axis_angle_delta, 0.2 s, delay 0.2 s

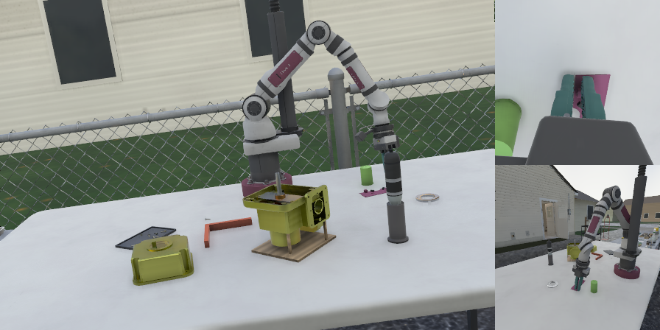R 130 380 781, 19 4 -98, 96 22 20, 8. Camera 1689 -28 1258, -97 -2 -23, 2 99 -14

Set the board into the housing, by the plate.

position: -0.3 -0.1 1.3; rotation: -0.15 0.99 -0.01 1.2; gripper: 0.9
